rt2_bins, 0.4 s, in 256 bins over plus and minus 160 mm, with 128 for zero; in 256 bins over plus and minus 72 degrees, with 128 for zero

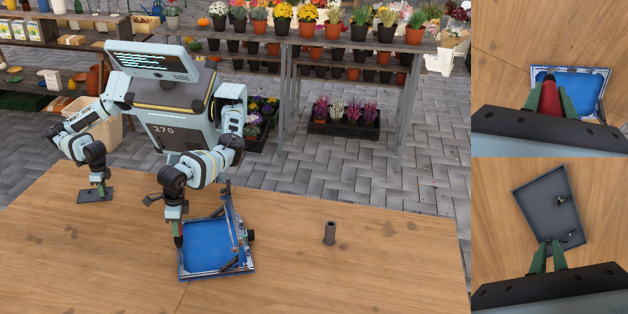R 384 -233 33, -1 -1 -100, -97 -25 1, 14. L 676 242 179, -3 -2 -100, -97 -26 3, 31. Base. Camera 1747 778 1190, -81 -25 -53, -28 96 -2

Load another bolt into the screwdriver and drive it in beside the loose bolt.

0 128 128 128 128 128 128 223 131 128 128 128 128 128 255 128 128 128
